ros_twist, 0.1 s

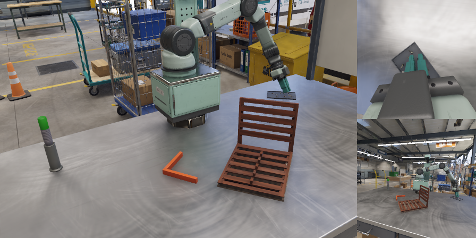R 75 564 43, 46 15 -88, 32 -95 1, 11. Camera 1164 -625 656, -80 40 -44, 47 88 -6

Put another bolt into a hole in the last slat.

twist: {linear: {x: -0.012, y: -0.002, z: -0.008}, angular: {x: 0.12, y: -0.48, z: -0.01}}
gripper: {position: 0.011}
